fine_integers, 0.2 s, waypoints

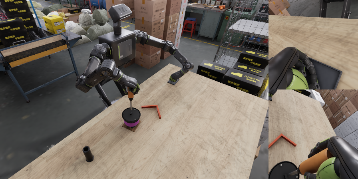R 486 -343 312, 0 4 -100, 64 77 3, 28, tips 15 24 124, 24 67 125, 6 67 125, -10 43 56, -21 41 51. L 430 327 -2, -17 11 -98, 55 84 0, 0, tips 18 -38 106, 20 -51 107, 7 -45 64, -10 -42 57, -22 -41 52. Base. Camera 950 -818 884, -52 57 -64, 74 67 -1
48623,-34296,31177,-10670,-29431,-614,2802,1503,2402,12414,2395,6700,12535,643,6709,12512,-968,4293,5594,-2146,4134,5105,43005,32721,-202,-8417,-28178,-886,0,1776,-3811,10562,1981,-5108,10735,651,-4469,6421,-995,-4190,5726,-2177,-4115,5204,0,0,0

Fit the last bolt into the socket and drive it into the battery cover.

48622,-34275,31295,-10671,-29431,-619,1309,1735,4509,11809,2204,5597,12229,602,5775,12190,-976,4310,5573,-2095,4055,5161,43005,32728,292,-8594,-28302,-781,0,1764,-4096,10459,1943,-4851,10603,650,-4471,6412,-1003,-4207,5707,-2147,-4116,5198,0,-16,2
